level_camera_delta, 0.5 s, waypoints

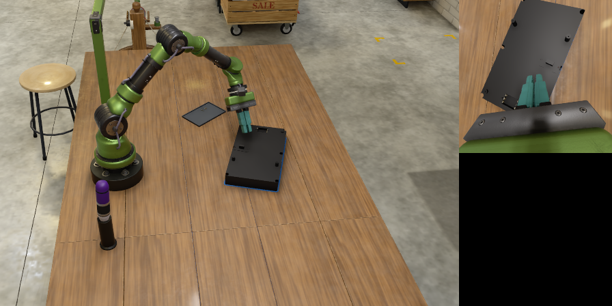R 90 1058 1516, 25 83 -50, -93 6 -37, 6. Camera 1902, 2 61 79, 100 -3 0

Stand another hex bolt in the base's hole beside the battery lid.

R492490504447481473494
